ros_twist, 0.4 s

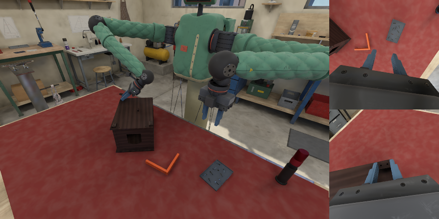R 670 -142 957, 53 -55 -65, -71 -70 0, 32. L 678 447 1082, 0 0 -100, 10 100 0, 44. Base. Camera 1141 603 1434, -63 -53 -56, -65 76 1

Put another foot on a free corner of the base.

right_twist: {linear: {x: -0.001, y: 0.001, z: -0.011}, angular: {x: 0.00, y: 0.00, z: 0.00}}
right_gripper: {position: 0.000}
left_twist: {linear: {x: -0.001, y: 0.001, z: 0.000}, angular: {x: 0.00, y: 0.00, z: 0.00}}
left_gripper: {position: 0.044}
cmd_vel: {linear: {x: 0.000, y: 0.000}, angular: {z: 0.000}}
